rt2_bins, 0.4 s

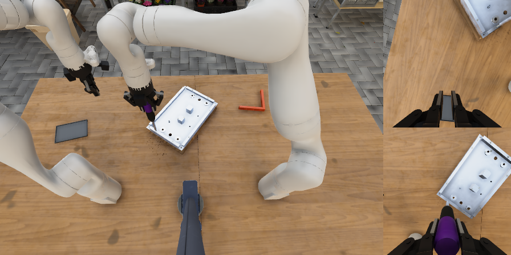R 312 149 246, 2 1 -100, 0 -100 -1, 31. L 421 379 220, 0 0 -100, -94 -34 0, 15. Camera -94 -2 808, 49 -1 -87, -2 -100 0

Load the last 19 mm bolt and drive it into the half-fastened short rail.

0 127 128 122 128 128 128 254 128 128 128 128 128 128 210
